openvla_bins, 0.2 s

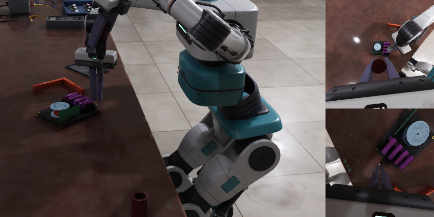R -222 -39 1803, -3 88 47, -98 -11 14, 8. L -190 -196 1546, -40 73 56, 48 -35 80, 38. Base. Camera 758, 4 -91 -42

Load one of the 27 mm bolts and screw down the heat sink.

129 134 130 125 127 128 18 128 128 128 128 128 128 51 128 128 128
